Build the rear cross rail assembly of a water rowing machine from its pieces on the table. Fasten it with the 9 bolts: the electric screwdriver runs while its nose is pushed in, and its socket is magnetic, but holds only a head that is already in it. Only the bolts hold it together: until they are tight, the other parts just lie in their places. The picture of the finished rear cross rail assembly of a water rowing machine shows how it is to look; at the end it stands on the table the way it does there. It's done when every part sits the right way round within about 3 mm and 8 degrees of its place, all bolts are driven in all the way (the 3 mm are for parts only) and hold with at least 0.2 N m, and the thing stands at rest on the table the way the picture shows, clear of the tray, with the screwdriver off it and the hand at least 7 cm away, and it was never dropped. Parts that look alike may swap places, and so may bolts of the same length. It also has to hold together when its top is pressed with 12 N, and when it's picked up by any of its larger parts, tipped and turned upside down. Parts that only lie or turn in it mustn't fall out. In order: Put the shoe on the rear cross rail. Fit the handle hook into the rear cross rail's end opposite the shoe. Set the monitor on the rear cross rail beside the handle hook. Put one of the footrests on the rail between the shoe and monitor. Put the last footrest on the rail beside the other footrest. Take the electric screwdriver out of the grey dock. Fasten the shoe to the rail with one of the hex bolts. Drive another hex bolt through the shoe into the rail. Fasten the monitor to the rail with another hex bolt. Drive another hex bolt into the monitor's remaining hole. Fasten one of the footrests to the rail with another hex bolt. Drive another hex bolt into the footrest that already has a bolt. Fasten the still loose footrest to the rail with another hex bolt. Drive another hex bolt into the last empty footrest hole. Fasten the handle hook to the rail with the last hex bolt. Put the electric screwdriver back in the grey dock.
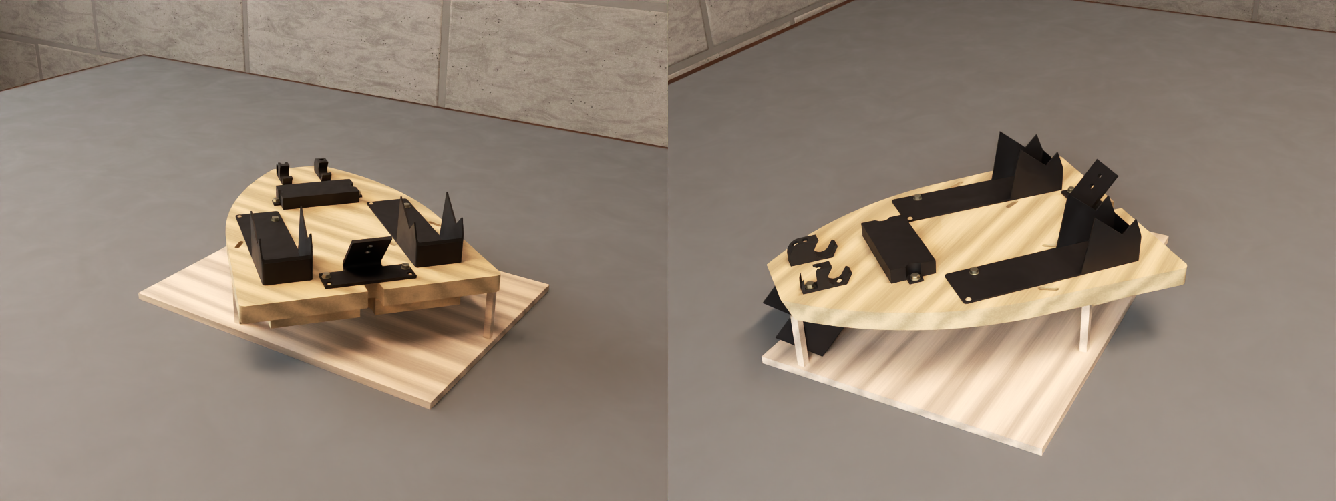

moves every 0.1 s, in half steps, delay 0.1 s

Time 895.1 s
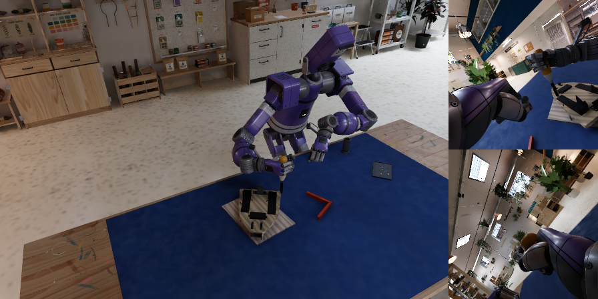C533 R566705529596487526525490404000t536563603i520535571m505534570r491531566e512726613 L589724544474591468525538589000t535435602i521458564m505460564r490462558e673708617

B500462501
B501463500
Rm501509488 B501464500
B500466500
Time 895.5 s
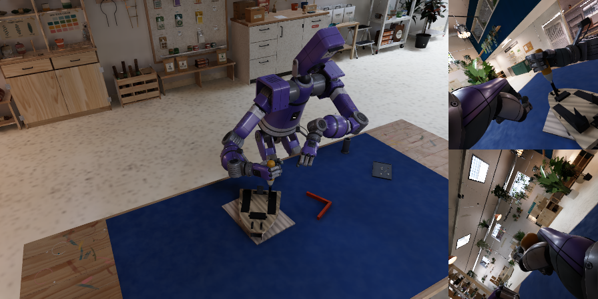C533 R552705522596487526525490404000t536563603i520535571m505534570r491531566e498726605 L575724537474591468525538589000t535435602i521458564m505460564r490462558e659708610

B500469500
B500471500
B500474501
B500476501
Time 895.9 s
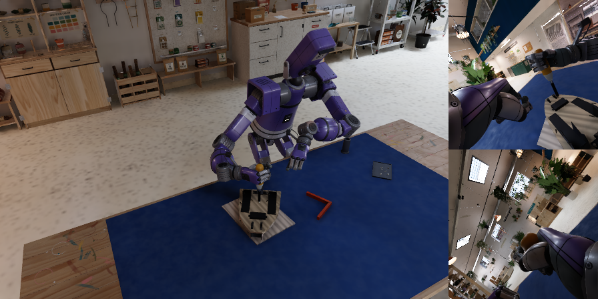C533 R540705516596487526525490404000t536563603i520535571m506534570r491531566e487726600 L564724532475591468525538589000t535435602i521458564m505460564r490462558e647708604

B500479500
B500481500
B500484500
B500487500
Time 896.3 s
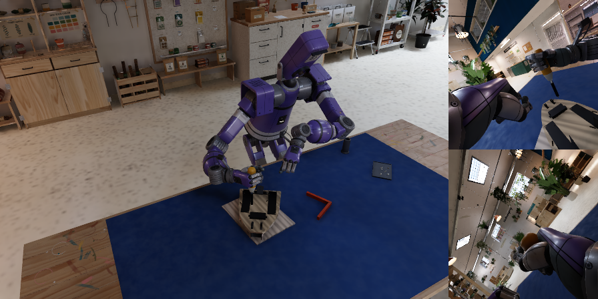C533 R532705511596487526525490404000t536563603i520535571m506534570r491531566e479726595 L555724527475591468525538589000t535435602i521458564m505460564r490462558e639708601

B500491500
B500494500
Rm500510489
hold
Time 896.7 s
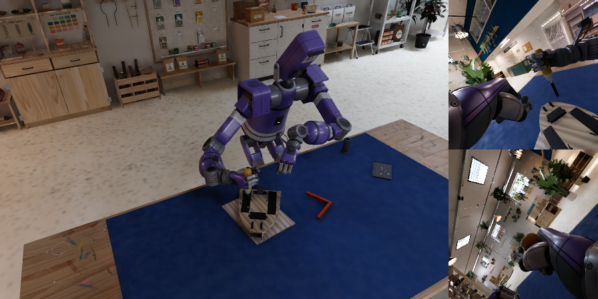C533 R529705510596487526525490404000t536563603i520535571m506534570r491531566e475726593 L552724525475591468525538589000t535435602i521458564m505460564r490462558e635708599

hold
hold
hold
hold
hold
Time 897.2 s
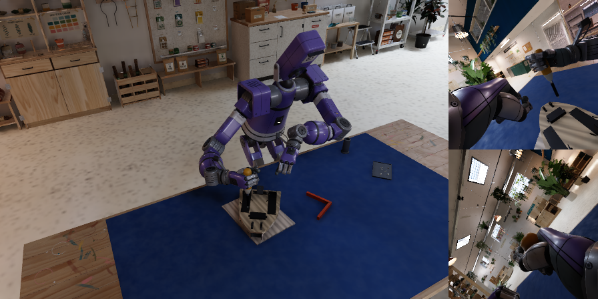C533 R529705510596487526525490404000t536563603i520535571m506534570r491531566e475726593 L552724525474591468525538589000t535435602i521458564m505460564r490462558e635708599

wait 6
Rm500509488
hold
hold
hold
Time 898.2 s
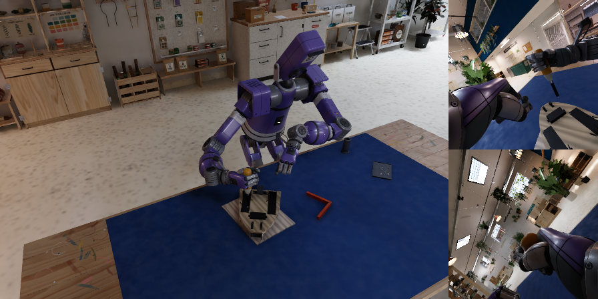C533 R529705510596487526525490404000t536563603i520535571m505534570r491531566e475726593 L552724525475591468525538589000t535435602i521458564m505460564r490462558e635708599

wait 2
R505506504
R508516507
R508530507501500503500
R505538504
R501542503
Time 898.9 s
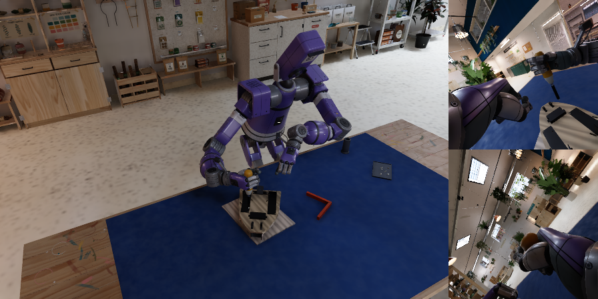C533 R530708510596488526525491404000t536563603i520535571m505534570r491531566e476728595 L552724525474591468525538589000t535435602i521458564m505460564r490462558e635708599

R502540501r500510487
R500532500
R502522501
R500510500
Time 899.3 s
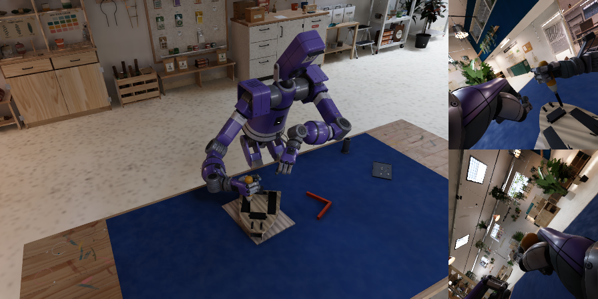C533 R530716511596488526525491404000t536563603i520535571m505534570r491531566e478731595 L552724525475591468525538589000t535435602i521458564m505460564r490462558e635708599

hold
R500498500
hold
hold
Rr499510487
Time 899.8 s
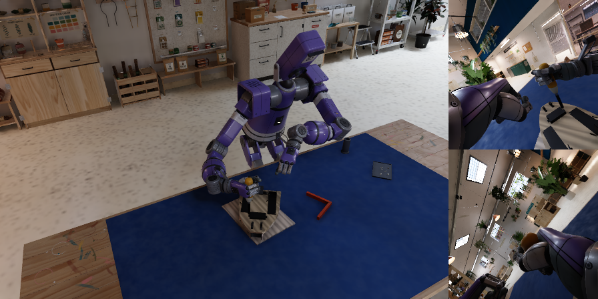C533 R530718511596488526525491404000t536563603i520535571m505534570r491531566e479731595 L552724525475591468525538589000t535435602i521458564m505460564r490462558e635708599

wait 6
R500500500
R499502502
R501506503
R501508503
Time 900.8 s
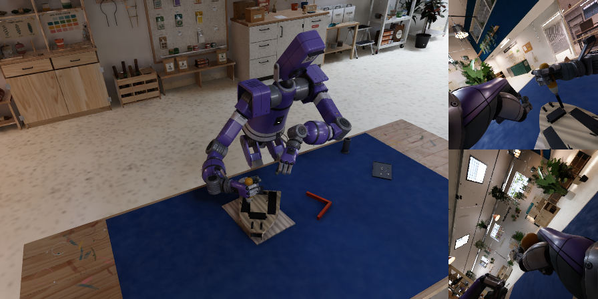C533 R530718511596488526525491404000t536563603i520535571m505534570r491531566e479731595 L552724525475591468525538589000t535435602i521458564m505460564r490462558e635708599

R500510500
R500510500
R500510500
R500498500
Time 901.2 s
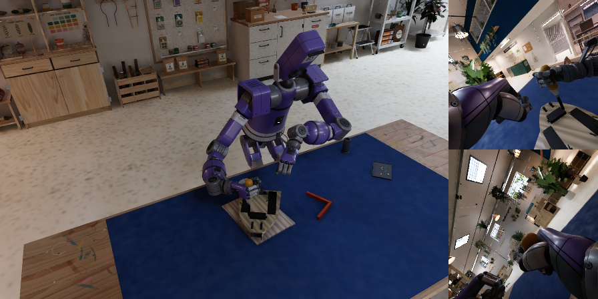C533 R530720511596488526525491404000t536563603i520535571m505534570r491531566e479732595 L552724525475591468525538589000t535435602i521458564m505460564r490462558e635708599

R500498500
hold
hold
Rm500510489
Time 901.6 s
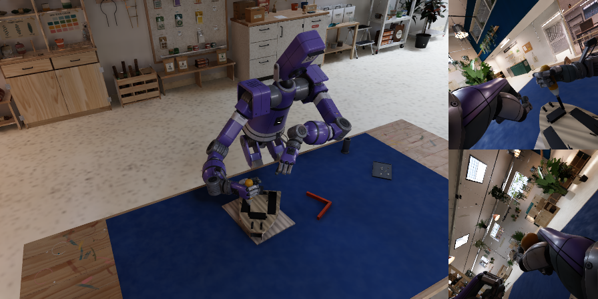C533 R530720511596488526525491404000t536563603i520535571m505534570r491531566e479732596 L552724525475591468525538589000t535435602i521458564m505460564r490462558e635708599

hold
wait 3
R499500502
R501502503
hold
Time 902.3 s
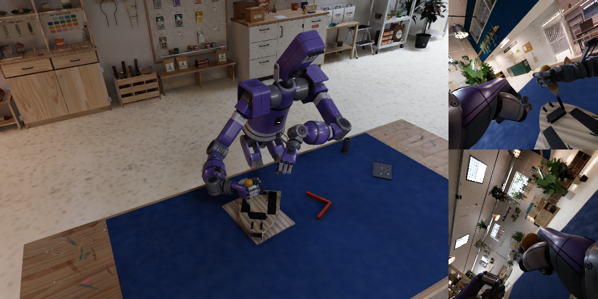C533 R530720511596488526525491404000t536563603i520535571m505534570r491531566e479732596 L552724525475591468525538589000t535435602i521458564m505460564r490462558e635708599

R499500502
R497500501
R498500499
R499502497
Rm500509488
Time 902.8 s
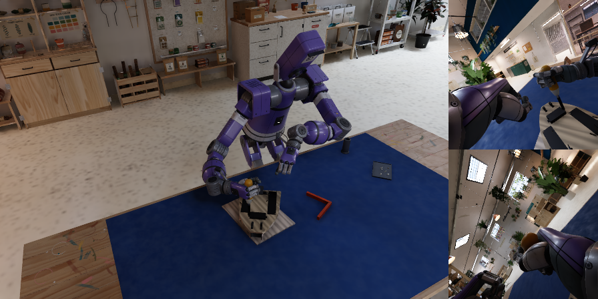C533 R530720511596488526525491404000t536563603i520535571m505534570r491531566e479732596 L552724526474591468525538589000t535435602i521458564m505460564r490462558e635708599

R501500498
hold
R501500498
R503500499
R502498501
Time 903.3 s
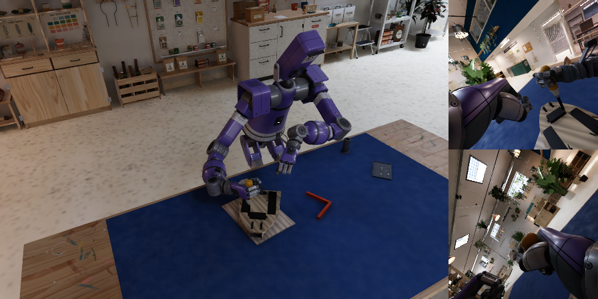C533 R530720511596488526525491404000t536563603i520535571m505534570r491531566e480732595 L552724526474591468525538589000t535435602i521458564m505460564r490462558e635708599

hold
R501500503
hold
R499500502
hold
R498500499
hold
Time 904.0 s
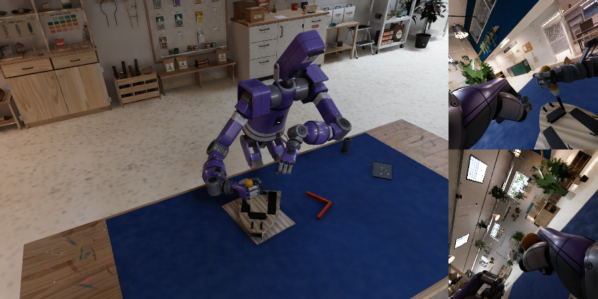C533 R530720511596488526525491404000t536563603i520535571m505534570r491531566e480732595 L552724526474591468525538589000t535435602i521458564m505460564r490462558e635708599

hold
Ri502509487
Rr499510487
hold
Re568546493
R500502500
R503506499
